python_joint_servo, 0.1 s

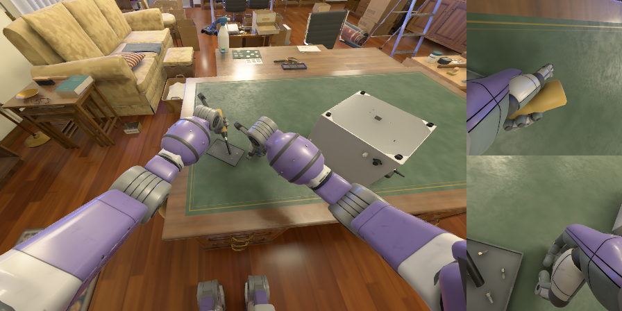R joints 57 23 -44 93 17 -91 90, 531 -118 13, -7 32 -95, 67 -69 -28, 1, tips 17 35 107, 18 59 108, 6 43 74, -10 41 66. L joints 71 0 -38 52 22 -49 146, 713 -37 69, 63 -72 -29, -17 -49 85, 0, tips 66 -96 79, 21 -34 83, 5 -29 68, -12 -31 64. Torso joints 431. Base. Head -5 54. Camera 160 -7 543, 59 -5 -81, -9 -100 0
right.servo_j([1.002, 0.397, -0.761, 1.619, 0.293, -1.593, 1.565])
right.gripper.move(0.001)
right.move_thumb(0.017, 0.035, 0.107)
right.move_index(0.018, 0.059, 0.108)
right.move_middle(0.006, 0.043, 0.074)
right.move_ring(-0.010, 0.041, 0.066)
left.servo_j([1.247, -0.001, -0.671, 0.907, 0.384, -0.848, 2.543])
left.gripper.move(0.000)
left.move_thumb(0.066, -0.096, 0.079)
left.move_index(0.021, -0.034, 0.083)
left.move_middle(0.005, -0.029, 0.068)
left.move_ring(-0.012, -0.031, 0.064)
torso.move(0.431)
base.move(0.000, 0.000, 0.000)
head.move(-0.091, 0.941)

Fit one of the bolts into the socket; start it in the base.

right.move_middle(0.007, 0.043, 0.074)
left.servo_j([1.242, -0.012, -0.671, 0.880, 0.377, -0.827, 2.541])
left.move_thumb(0.064, -0.095, 0.080)
left.move_index(0.021, -0.035, 0.077)
left.move_middle(0.006, -0.030, 0.064)
left.move_ring(-0.012, -0.033, 0.060)
